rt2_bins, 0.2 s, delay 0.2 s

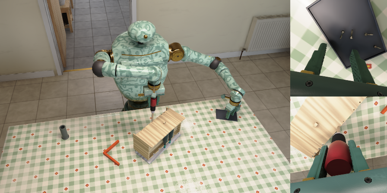R 476 4 333, 1 0 -100, 1 -100 0, 36. L 387 584 39, -1 0 -100, -46 89 0, 44. Base. Camera 1487 -243 1318, -73 14 -67, 18 98 1

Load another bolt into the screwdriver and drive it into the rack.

0 128 128 128 128 128 128 255 122 125 123 128 128 131 242 128 128 128
